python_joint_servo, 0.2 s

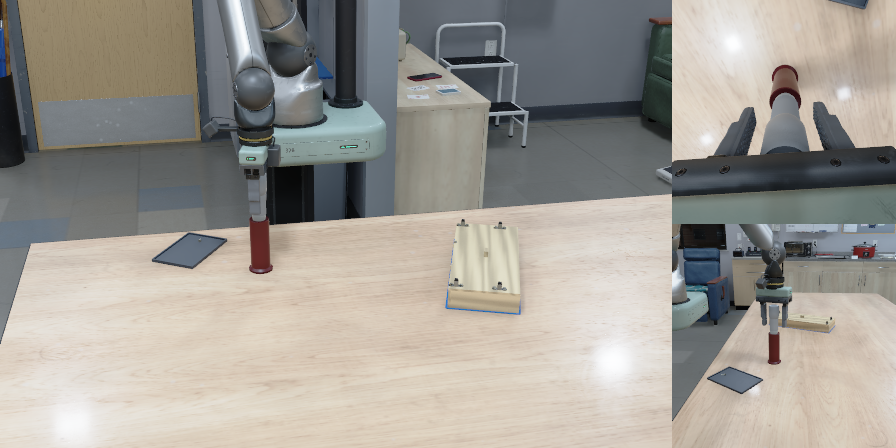R joints 44 34 33 119 -31 36 116, 464 -131 147, 0 0 -100, -96 27 0, 60. Torso joints 555. Base. Camera 2039 -276 771, -90 17 -39, 19 98 0
arm.servo_j([0.774, 0.596, 0.576, 2.068, -0.544, 0.626, 2.018])
arm.gripper.move(0.060)
torso.move(0.555)
base.move(0.000, 0.000, 0.000)

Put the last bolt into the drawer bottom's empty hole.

arm.servo_j([0.782, 0.583, 0.585, 2.068, -0.532, 0.638, 2.009])
